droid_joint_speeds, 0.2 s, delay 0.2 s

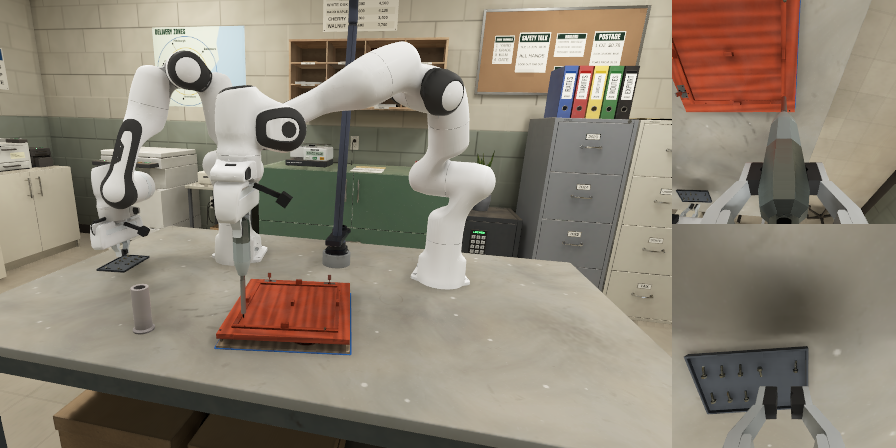R joints -27 11 -27 158 27 20 8, 252 -667 61, 1 11 -99, 100 5 1, 11. L joints 19 27 29 94 -14 62 -29, 555 -96 270, 0 0 -100, 98 18 0, 34. Camera 1290 262 494, -95 -20 -25, -21 98 3

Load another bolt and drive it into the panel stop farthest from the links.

[-0.25, 0.07, 0.22, -0.01, 0.28, -0.18, -0.32, 0.86, 0.00, 0.00, 0.00, 0.00, 0.00, 0.00, 0.00, 1.00]
